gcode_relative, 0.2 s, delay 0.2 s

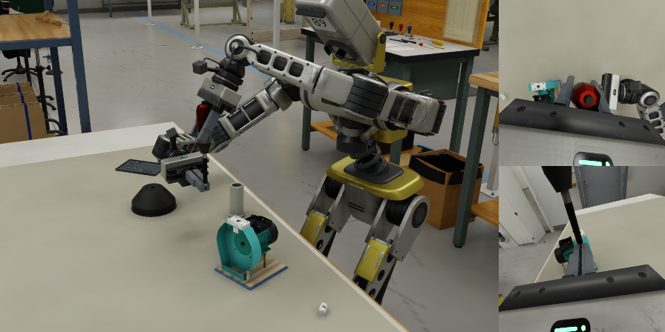R 539 -50 175, 17 98 -14, 99 -17 0, 3. L 550 -42 311, 49 -13 -86, -26 -97 -1, 30. Base. Camera 1278 920 724, -62 -68 -38, -74 67 1

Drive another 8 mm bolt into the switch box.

T1 G91 G1 X-0.6 Y0.0 Z-1.0 A2.5 B0.0 C0.0 S5.9
T2 G91 G1 X0.9 Y-0.5 Z-2.9 A0.0 B0.0 C0.0 S20.2
